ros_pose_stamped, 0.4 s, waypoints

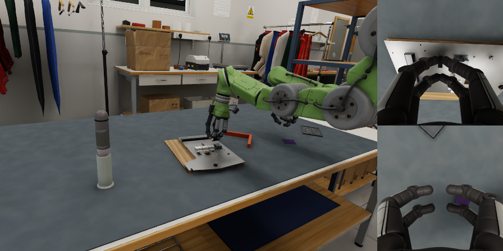R 578 -200 69, -9 -37 -93, -98 17 3, 20, tips 18 -18 131, 18 18 131, -18 18 131, -18 -18 131. L 615 213 52, 3 14 -99, -99 15 -1, 2, tips 18 9 146, 18 -9 147, -18 -6 145, -18 5 145. Base. Camera -127 801 404, 81 -50 -31, -51 -86 6
right_pose: {position: {x: 0.5784, y: -0.2004, z: 0.0694}, orientation: {x: 0.634, y: -0.749, z: 0.113, w: 0.157}}
right_gripper: {position: 0.0198}
right_thumb: {thumb_x: 0.0184, thumb_y: -0.0182, thumb_z: 0.1307}
right_index: {index_x: 0.0184, index_y: 0.0176, index_z: 0.1306}
right_middle: {middle_x: -0.0184, middle_y: 0.0185, middle_z: 0.1307}
right_ring: {ring_x: -0.0184, ring_y: -0.0176, ring_z: 0.1306}
left_pose: {position: {x: 0.6151, y: 0.2135, z: 0.0519}, orientation: {x: -0.650, y: 0.756, z: 0.044, w: 0.059}}
left_gripper: {position: 0.0023}
left_thumb: {thumb_x: 0.0184, thumb_y: 0.0094, thumb_z: 0.1461}
left_index: {index_x: 0.0184, index_y: -0.0089, index_z: 0.1467}
left_middle: {middle_x: -0.0184, middle_y: -0.0057, middle_z: 0.1454}
left_ring: {ring_x: -0.0184, ring_y: 0.0048, ring_z: 0.1452}
base: {forward: 0.0000, left: 0.0000, turn_left: 0.000}

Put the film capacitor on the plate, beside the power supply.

right_pose: {position: {x: 0.5786, y: -0.2005, z: 0.0693}, orientation: {x: 0.634, y: -0.749, z: 0.113, w: 0.157}}
right_gripper: {position: 0.0195}
right_thumb: {thumb_x: 0.0184, thumb_y: -0.0180, thumb_z: 0.1305}
right_index: {index_x: 0.0184, index_y: 0.0181, index_z: 0.1304}
right_middle: {middle_x: -0.0184, middle_y: 0.0185, middle_z: 0.1309}
right_ring: {ring_x: -0.0184, ring_y: -0.0175, ring_z: 0.1307}
left_pose: {position: {x: 0.6154, y: 0.2128, z: 0.0373}, orientation: {x: -0.654, y: 0.753, z: 0.045, w: 0.058}}
left_gripper: {position: 0.0000}
left_thumb: {thumb_x: 0.0184, thumb_y: -0.0041, thumb_z: 0.1396}
left_index: {index_x: 0.0184, index_y: 0.0118, index_z: 0.1361}
left_middle: {middle_x: -0.0184, middle_y: 0.0110, middle_z: 0.1362}
left_ring: {ring_x: -0.0184, ring_y: -0.0119, ring_z: 0.1358}
base: {forward: 0.0000, left: 0.0001, turn_left: 0.000}
